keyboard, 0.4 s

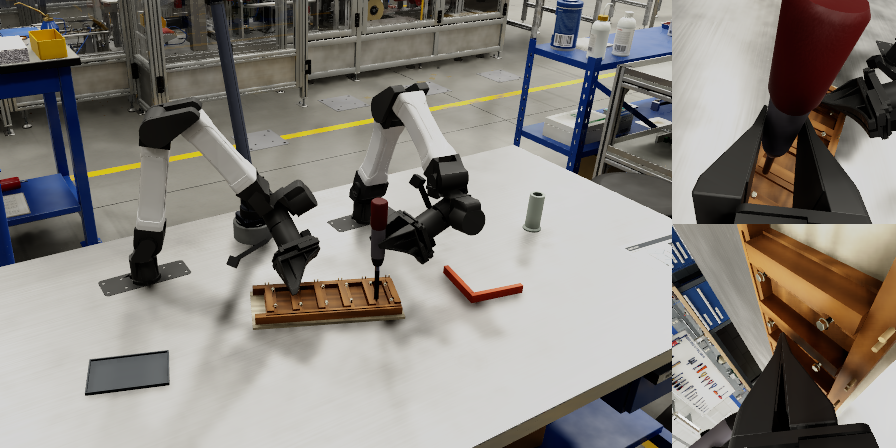R -72 828 1232, 47 58 -67, -20 81 55, 0. L 105 696 1224, -80 38 -46, -50 1 87, 29. Camera 873, 1 48 88, 100 -2 0

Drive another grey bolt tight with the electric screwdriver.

L> x10
